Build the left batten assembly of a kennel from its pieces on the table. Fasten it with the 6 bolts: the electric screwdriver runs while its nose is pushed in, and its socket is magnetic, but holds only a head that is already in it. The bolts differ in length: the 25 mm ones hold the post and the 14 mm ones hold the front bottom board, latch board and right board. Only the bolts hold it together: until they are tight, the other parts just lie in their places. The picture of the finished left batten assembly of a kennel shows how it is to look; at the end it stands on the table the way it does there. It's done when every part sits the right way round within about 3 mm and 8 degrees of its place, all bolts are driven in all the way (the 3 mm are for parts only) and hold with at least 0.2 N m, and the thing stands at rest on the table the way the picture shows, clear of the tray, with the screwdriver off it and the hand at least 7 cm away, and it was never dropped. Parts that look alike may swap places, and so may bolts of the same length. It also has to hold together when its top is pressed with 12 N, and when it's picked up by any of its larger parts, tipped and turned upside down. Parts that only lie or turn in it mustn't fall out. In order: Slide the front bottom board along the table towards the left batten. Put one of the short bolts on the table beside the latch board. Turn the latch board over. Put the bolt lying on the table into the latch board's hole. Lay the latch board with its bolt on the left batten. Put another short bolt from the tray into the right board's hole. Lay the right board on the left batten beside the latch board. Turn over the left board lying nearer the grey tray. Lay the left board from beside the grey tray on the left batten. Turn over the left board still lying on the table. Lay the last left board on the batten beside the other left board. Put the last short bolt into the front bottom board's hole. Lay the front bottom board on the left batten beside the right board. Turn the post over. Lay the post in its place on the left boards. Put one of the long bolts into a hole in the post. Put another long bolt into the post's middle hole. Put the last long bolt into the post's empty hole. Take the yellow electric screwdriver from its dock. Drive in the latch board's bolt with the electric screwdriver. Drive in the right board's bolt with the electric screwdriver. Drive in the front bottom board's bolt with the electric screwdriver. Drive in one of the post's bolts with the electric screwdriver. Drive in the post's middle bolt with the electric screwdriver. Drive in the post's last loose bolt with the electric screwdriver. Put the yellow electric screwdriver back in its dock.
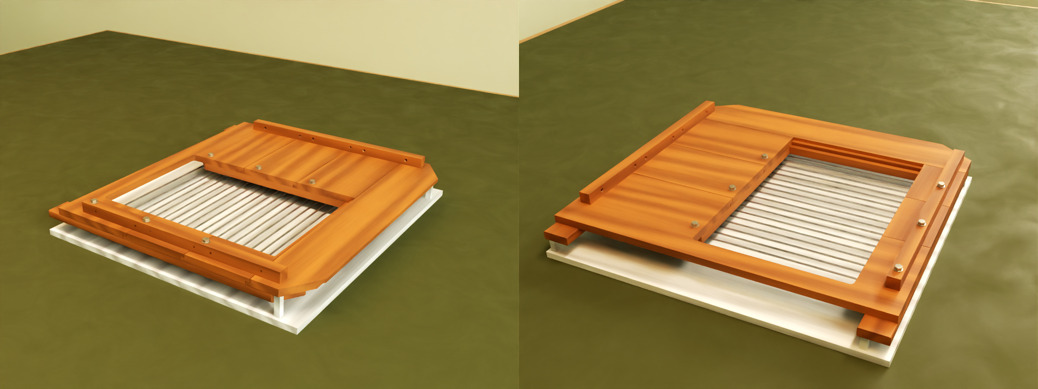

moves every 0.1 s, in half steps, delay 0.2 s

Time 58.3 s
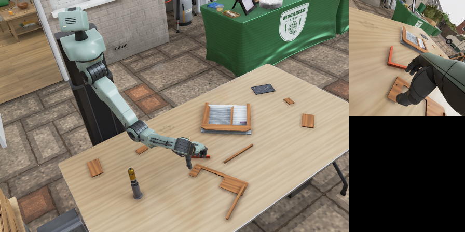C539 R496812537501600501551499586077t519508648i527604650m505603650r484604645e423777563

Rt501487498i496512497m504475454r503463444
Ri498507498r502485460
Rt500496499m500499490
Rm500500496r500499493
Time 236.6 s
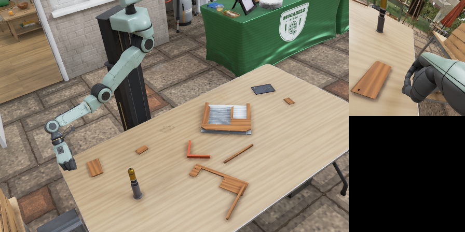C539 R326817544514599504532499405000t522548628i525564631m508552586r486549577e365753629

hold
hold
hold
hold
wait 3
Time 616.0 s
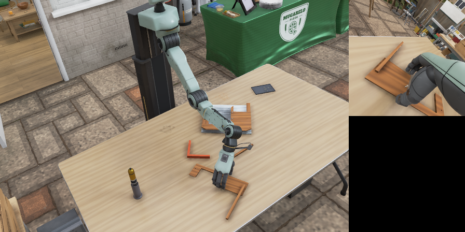C539 R537826511499600500448500414083t520506649i527608650m505608650r484609646e509770616

Rt500508500i500496500m500498500r500499500
Rt500509500i500495500m500497500
Rt500509500i500494500m500496500r500496500
Rt500509500i500494500m500494500
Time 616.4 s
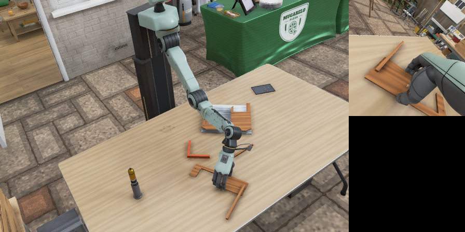C539 R536827511500600499448499414074t520511649i527604650m505605650r484602646e509769616

R499506502t501510500i500494500r500494500
Rt501511499
Rt501512499i500495500
Rt501513499i500494500m500494500
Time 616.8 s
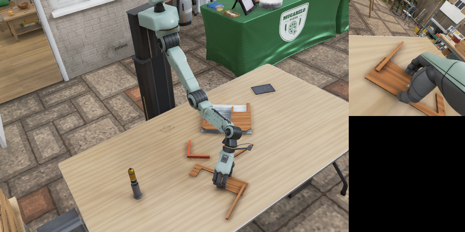C539 R537827511499600499448499414067t519514649i527599650m505603650r484598646e509770616

Rt501514499
Rt501515498i500493499m500494499
Rt501516498i500492499m500493499
Rt501517498
Rt501518498
Rt501520497i500491499
Ri500490499m500492499
Rt501522497
Rt501523497i499489499m500491499
Rt501524497i499488499
Rt502525497
Rt502526496i500487499
Rt502527496i500486499m500490499
R498504501
R498500501
R498486501
R498470501
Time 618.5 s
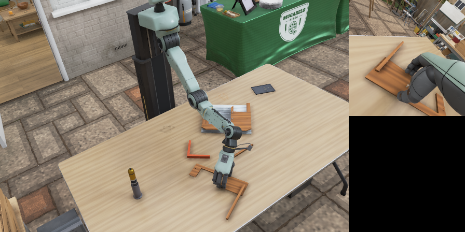C539 R537827511499600499448499414067t519515649i527599650m505603650r484596646e509770616

R500452500
R500444500
R500452500
R500466500
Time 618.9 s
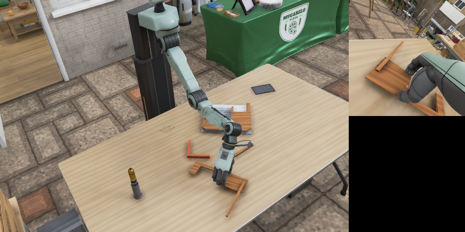C539 R536821511500600499448499414067t519515649i527599650m505603650r484596646e509770616

R500482500
hold
hold
hold
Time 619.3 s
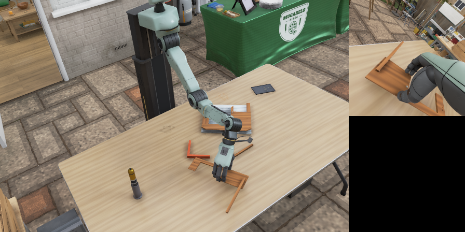C539 R536814511500600499448499414067t519515649i527599650m505603650r484596646e509769615

hold
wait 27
R501498502
R508496508500504500500
R517492516498510501500
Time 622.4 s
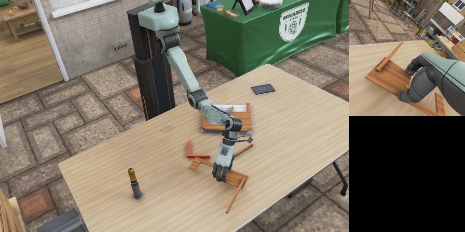C539 R536814511500600499448499414067t519515649i527599650m505603650r484596646e509769615

R531488529499518502500
R542488540501526502500
R548488545499528502500
R545492543499526502500
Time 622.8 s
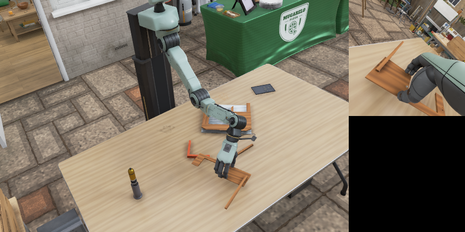C539 R541812516499600499439498420067t519515649i527599650m505603650r484596646e512769617

R536496533501522502500
R523496523500514500500
R511496511500506500500
R503500503
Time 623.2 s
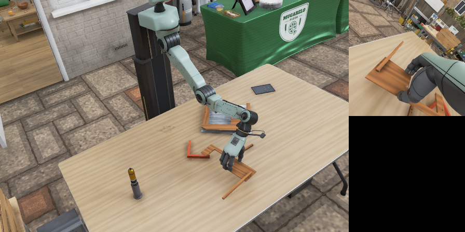C539 R550810524498600498426497433067t519515649i527599650m505603650r484596646e520765619

hold
hold
hold
hold
hold
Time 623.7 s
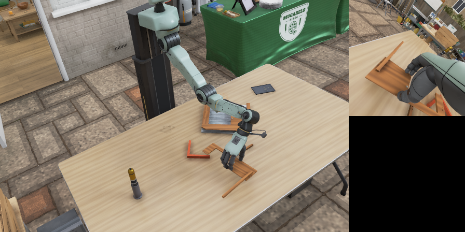C539 R551810525498600498425497434067t519515649i527599650m505603650r484596646e521764619

hold
R501500502 B499500501
R503500503 B497500503
R507498504 B496500505
R510496506500498500500 B495500507
R510498506 B494500508
R508500506 B493500509
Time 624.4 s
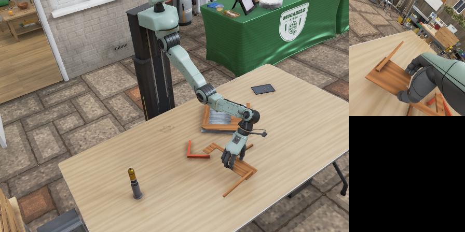C539 R551811526498600498425497434067t519515649i527599650m505603650r484596646e522764620

R505500505 B492500510
R505498503500498500500 B491500511
R505498503 B491500512
R505498503 B490500513
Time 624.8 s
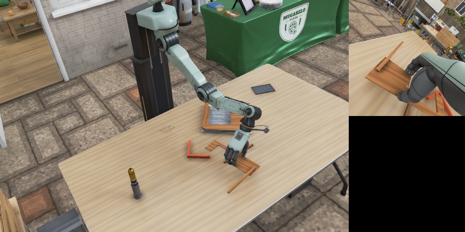C539 R556811533498600498428497431067t519515649i527599650m505603650r484596646e522764625

R503500503 B490500513
B490500513
B490500512
B490500512
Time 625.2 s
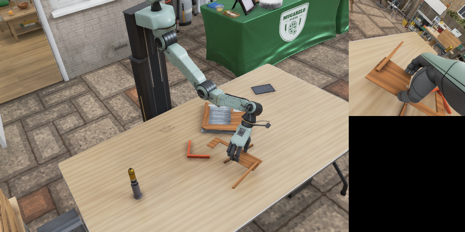C539 R560810540498600498431497428067t519515649i527599650m505603650r484596646e523764631

B490500512
B490500512
B491500512
B492500511
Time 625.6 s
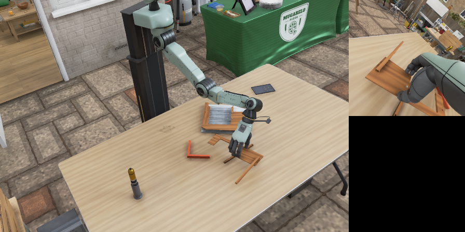C539 R563810548498600498434497425067t519515649i527599650m505603650r484596646e522764636

R497500497 B492500509
R494500493 B493500507
R492498494500502500500 B495500506
R493498496 B496500505
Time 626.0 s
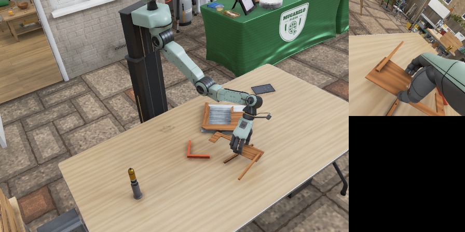C539 R566810554498600498437497423067t519515649i527599650m505603650r484596646e521764641

R495500495 B497500504
R493500496
R493498496500502500500 B498500502
R498500499 B494500506
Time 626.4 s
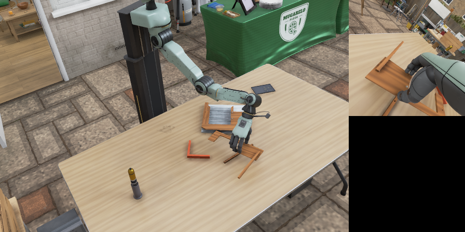C539 R565810556498600498437497422067t519515649i527599650m505603650r484596646e521764643

R511500509500498500500 B487500516
R530496525500494500500 B479499527
R542494540500492500500 B470499538
R546496545498492501500 B463498545
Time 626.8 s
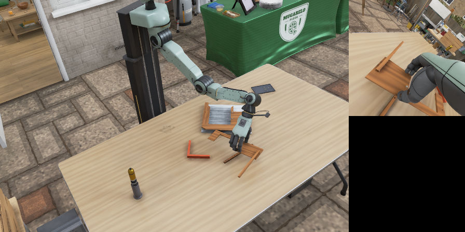C539 R565811558498600498438497422067t519515649i527599650m505603650r484596646e520764647

R537498542498492501500 B458498553
R531498537500492500500 B454497557
R523498529500494500500 B451497560
R515498523 B449497561
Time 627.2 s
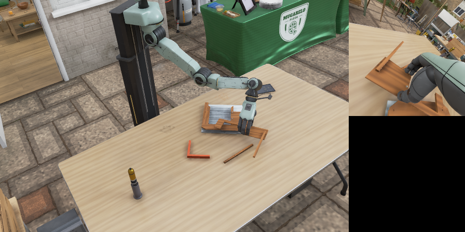C539 R582811597498600497456496410067t519515649i527599650m505603650r484596646e519764672

R505498511 B450497560
R501498502 B452497557
R498500492502500499500 B456498553
R492500479502502499500 B462498546
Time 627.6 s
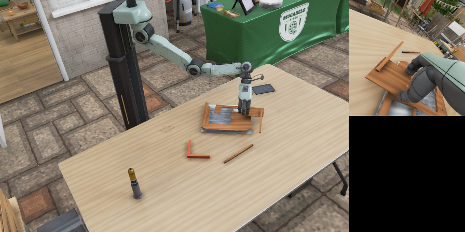C539 R586810638499600496474496404067t519515649i527599650m505603650r484596646e508764701

R489500468502504499500 B468498540
R487502460500506500500 B475499530
R482502449500506500500 B483499518
R479502439500508500500 B492500509
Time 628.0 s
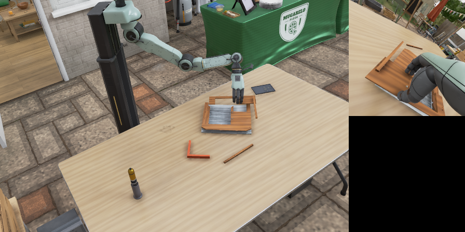C539 R579810671500600497489497401067t519515649i527599650m505603650r484596646e494764718

R481502441500508500500
R485502454501508502500
R491500474
R495496489500502500500
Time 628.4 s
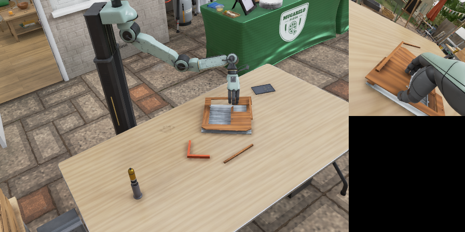C539 R572810666500600497487497401067t519515649i527599650m505603650r484596646e489764717

R497496497
R498500499
hold
hold
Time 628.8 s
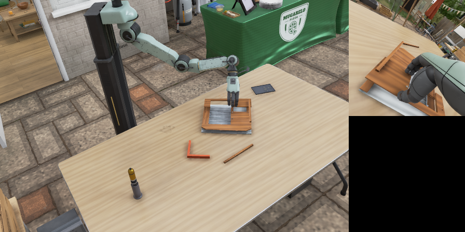C539 R571810662499600497485497401067t519515649i527599650m505603650r484596646e489764715

R500498500
hold
hold
hold
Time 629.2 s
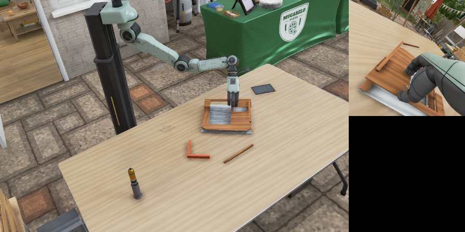C539 R571811662499600497485497401067t519515649i527599650m505603650r484596646e489764715

hold
R498502501
R499508502
R499512502
R501516502
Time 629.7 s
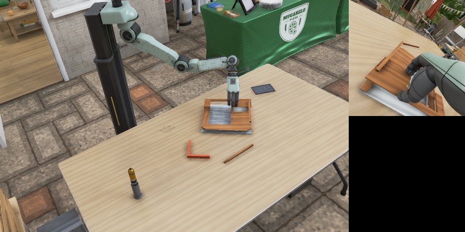C539 R571811662499600497485497401067t519515649i527599650m505603650r484596646e489764715

R500518500
R500516500
R500514500
R500510500
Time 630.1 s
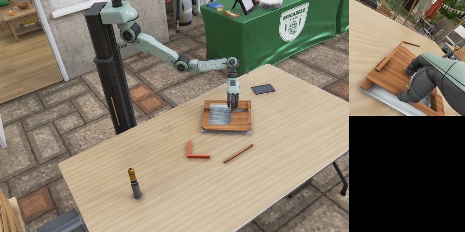C539 R571814662499600497485497401067t519515649i527599650m505603650r484596646e488764715

hold
R498500501
hold
hold
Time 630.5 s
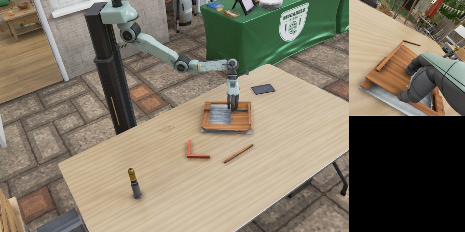C539 R571817662499600497485497401067t519515649i527599650m505603650r484596646e488765715

hold
hold
hold
hold
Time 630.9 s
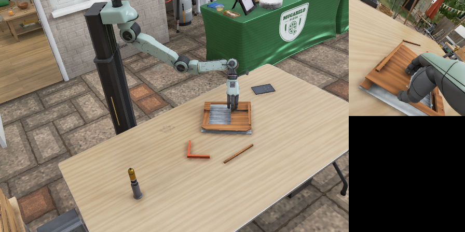C539 R571817662499600497485497401067t519515649i527599650m505603650r484596646e488765715

hold
hold
hold
hold
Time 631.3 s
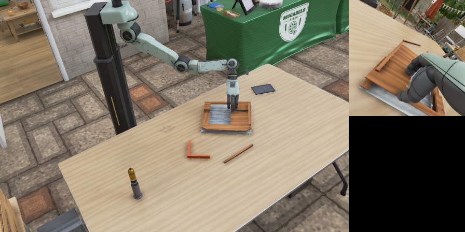C539 R571817662499600497485497401067t519515649i527599650m505603650r484596646e488765715

hold
hold
hold
hold
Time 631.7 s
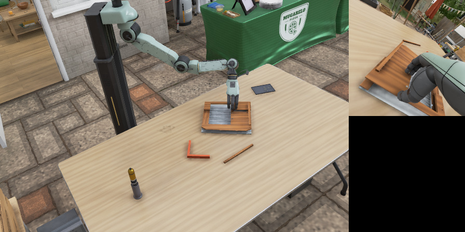C539 R571817662499600497485497401067t519515649i527599650m505603650r484596646e488765715

hold
hold
hold
hold
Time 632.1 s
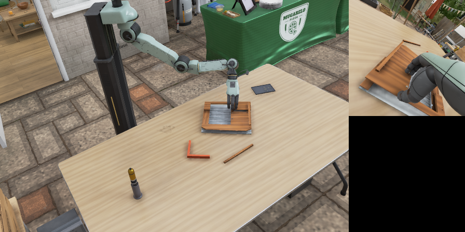C539 R571817662499600497485497401067t519515649i527599650m505603650r484596646e488765715

hold
hold
hold
hold
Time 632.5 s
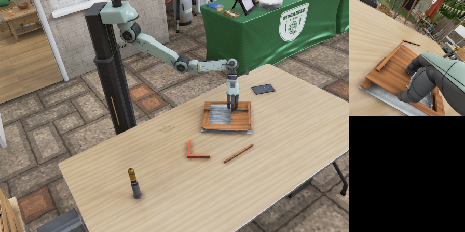C539 R571817662499600497485497401067t519515649i527599650m505603650r484596646e488765715

hold
hold
hold
hold
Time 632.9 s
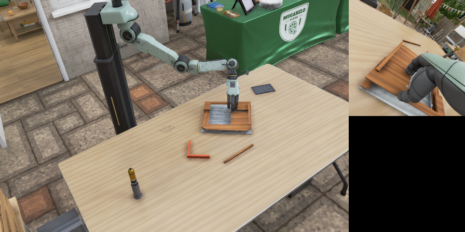C539 R571817662499600497485497401067t519515649i527599650m505603650r484596646e488765715

hold
hold
hold
hold
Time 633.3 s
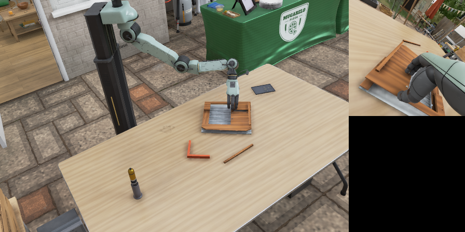C539 R571817662499600497485497401067t519515649i527599650m505603650r484596646e488765715

hold
hold
hold
hold
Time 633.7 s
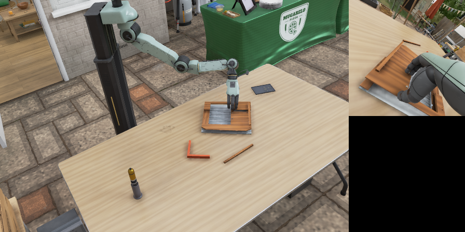C539 R571817662499600497485497401067t519515649i527599650m505603650r484596646e488765715

hold
hold
hold
hold
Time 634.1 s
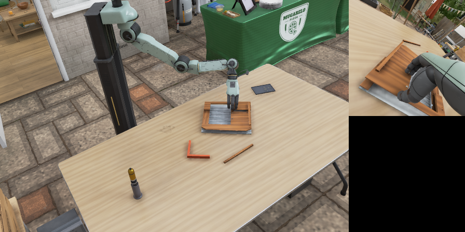C539 R571817662499600497485497401067t519515649i527599650m505603650r484596646e488765715

hold
hold
hold
hold
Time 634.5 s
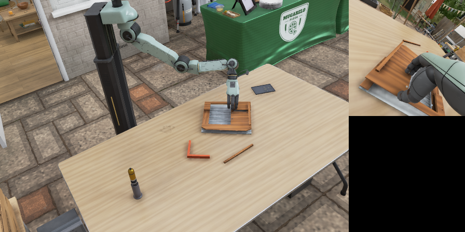C539 R571817662499600497485497401067t519515649i527599650m505603650r484596646e488765715

hold
hold
hold
hold
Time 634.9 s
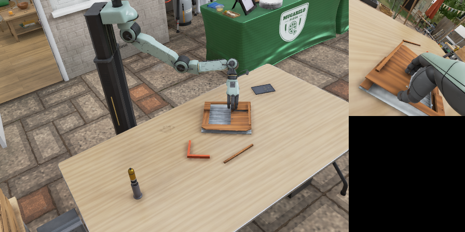C539 R571817662499600497485497401067t519515649i527599650m505603650r484596646e488765715

hold
hold
hold
hold
hold
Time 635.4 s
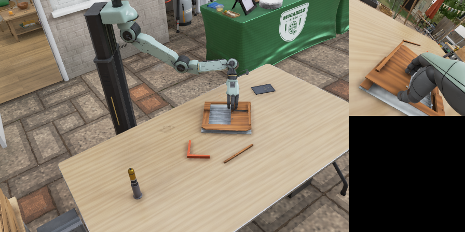C539 R571817662499600497485497401067t519515649i527599650m505603650r484596646e488765715

R501502502500502500500
R501504502
R501506502500502500500
R501508502
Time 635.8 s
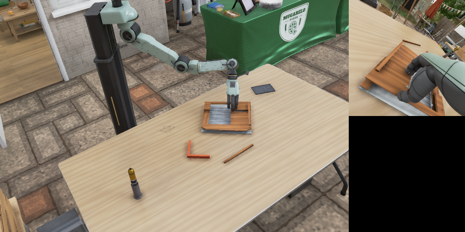C539 R571817662499600497485497401067t519515649i527599650m505603650r484596646e488765715

hold
R501500502
hold
hold
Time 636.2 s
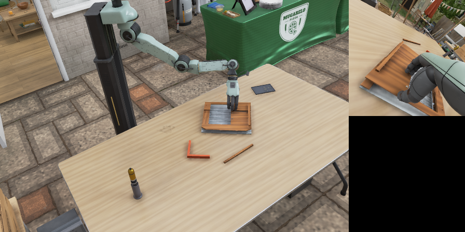C539 R571818663499600497483497401067t519515649i527599650m505603650r484596646e489764715

hold
hold
hold
hold
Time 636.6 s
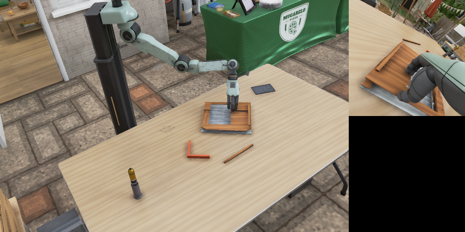C539 R571818663499600497483497401067t519515649i527599650m505603650r484596646e489764715

hold
hold
hold
hold
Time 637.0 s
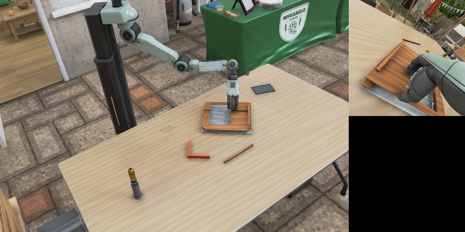C539 R571818663499600497483497401067t519515649i527599650m505603650r484596646e489764715

hold
hold
hold
hold
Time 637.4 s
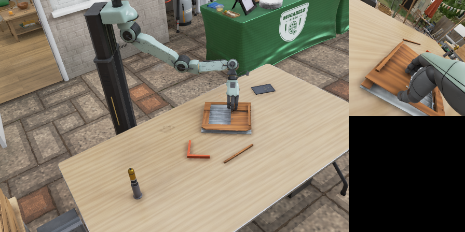C539 R571818663499600497483497401067t519515649i527599650m505603650r484596646e489764715

hold
hold
hold
hold
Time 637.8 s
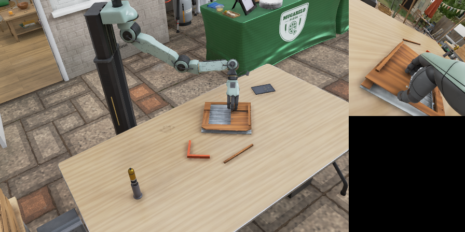C539 R571818663499600497483497401067t519515649i527599650m505603650r484596646e489764715

hold
hold
hold
hold
hold
